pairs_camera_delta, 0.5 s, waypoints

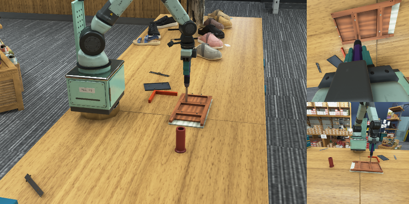R 166 -152 1979, 2 90 43, -25 42 -87, 27. Camera 901, -1 -90 -43

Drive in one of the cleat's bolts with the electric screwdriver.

position x=+27 y=+3 z=-8 rotation rx=+2.6 ry=-4.0 rz=+8.4 grip=-27
